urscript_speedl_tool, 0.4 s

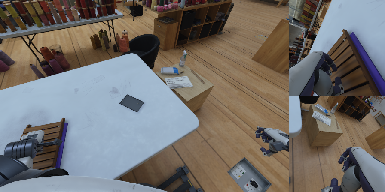R 515 555 192, 0 100 0, 21 0 98, 26, tips 16 18 107, 16 76 107, 6 44 75, -10 40 66, -21 39 59. L -524 631 210, -35 93 -12, 39 3 -92, 7, tips 18 -31 106, 18 -63 108, 7 -43 74, -10 -40 66, -21 -39 60. Base. Head 12 49. Camera 684, 0 76 65, 100 0 0

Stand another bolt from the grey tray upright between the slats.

speedl(in_tool([0.000, 0.000, 0.000, 0.00, 0.00, 0.00]), a=5) # right
rq_move(185) # right
set_thumb([0.000, 0.000, 0.000]) # right
set_index([0.000, 0.000, 0.000]) # right
set_middle([0.000, 0.000, 0.000]) # right
set_ring([0.000, 0.000, 0.000]) # right
set_little([0.000, 0.000, 0.000]) # right
speedl(in_tool([0.209, -0.036, -0.068, -0.07, 0.16, -0.29]), a=5) # left
rq_move(246) # left
set_thumb([0.000, -0.009, -0.003]) # left
set_index([0.000, 0.007, -0.003]) # left
set_middle([0.000, 0.000, -0.003]) # left
set_ring([0.000, -0.002, -0.005]) # left
set_little([0.000, 0.000, -0.005]) # left
set_base([0.000, 0.000, 0.000])
set_head([0.00, 0.00])
